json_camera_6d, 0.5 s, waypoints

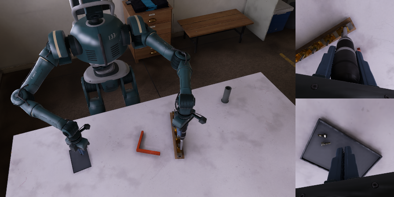R -353 288 1250, 7 69 72, 92 23 -31, 3. L 165 152 1102, 3 68 74, -68 56 -48, 33. Base. Camera 1123, -5 -69 -72
{"right": {"position": [-0.353, 0.288, 1.250], "rotation": [0.377, -0.690, 0.618, 0.923, 0.227, -0.310], "gripper": 0.003}, "left": {"position": [0.165, 0.152, 1.102], "rotation": [0.736, 0.483, -0.475, -0.677, 0.557, -0.482], "gripper": 0.033}, "base": [0.000, 0.000, 0.000]}

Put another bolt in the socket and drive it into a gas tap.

{"right": {"position": [-0.302, 0.243, 1.234], "rotation": [-0.292, -0.684, 0.668, 0.923, -0.384, 0.010], "gripper": 0.000}, "left": {"position": [0.125, 0.097, 1.081], "rotation": [0.732, 0.522, -0.439, -0.677, 0.479, -0.559], "gripper": 0.000}, "base": [0.000, 0.000, 0.000]}
